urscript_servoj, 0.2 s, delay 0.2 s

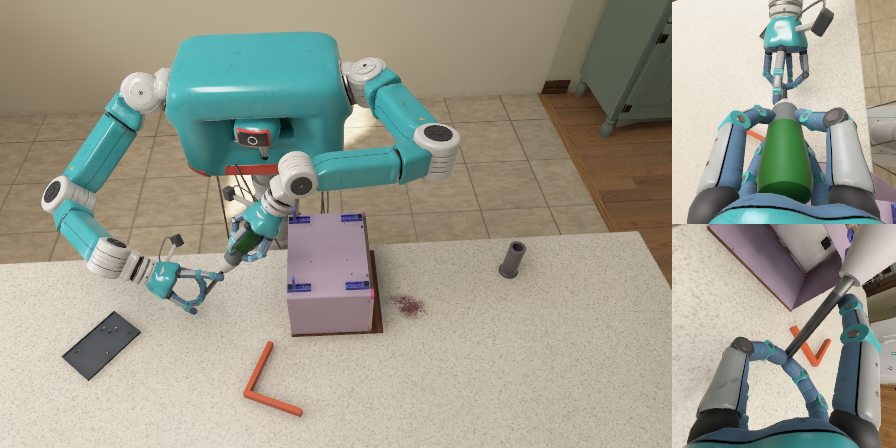R joints 43 45 -32 97 99 -61 39, 499 -118 117, 11 83 -54, 99 -9 7, 0, tips 0 -5 111, 76 0 122, 0 6 110, -75 0 122. L joints 91 43 -67 104 -89 56 -57, 471 -25 240, 20 -60 -77, -78 -58 25, 29, tips 0 23 122, 21 0 123, 0 -19 122, -21 0 122. Torso joints 370. Base. Camera 1139 148 1088, -65 2 -76, 5 100 -1
servoj([0.7424, 0.7882, -0.5640, 1.6997, 1.7195, -1.0720, 0.6847]) # right
rq_move(255) # right
set_thumb([0.000, -0.005, 0.111]) # right
set_index([0.076, 0.000, 0.122]) # right
set_middle([0.000, 0.006, 0.110]) # right
set_ring([-0.075, 0.000, 0.122]) # right
servoj([1.5831, 0.7544, -1.1692, 1.8099, -1.5606, 0.9771, -0.9986]) # left
rq_move(197) # left
set_thumb([0.000, 0.023, 0.122]) # left
set_index([0.021, 0.000, 0.123]) # left
set_middle([0.000, -0.019, 0.122]) # left
set_ring([-0.021, 0.000, 0.122]) # left
set_torso([0.370])
set_base([0.000, 0.000, 0.0000])

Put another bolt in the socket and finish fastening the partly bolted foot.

servoj([0.7458, 0.7878, -0.5649, 1.7034, 1.7169, -1.0718, 0.6928]) # right
set_thumb([0.000, -0.001, 0.107]) # right
set_index([0.076, 0.000, 0.121]) # right
set_middle([0.000, -0.002, 0.104]) # right
servoj([1.5843, 0.7567, -1.1673, 1.8115, -1.5585, 0.9784, -0.9983]) # left
rq_move(228) # left
set_thumb([0.000, 0.000, 0.110]) # left
set_index([-0.018, -0.006, 0.094]) # left
set_middle([-0.002, 0.019, 0.092]) # left
set_ring([0.018, -0.006, 0.093]) # left
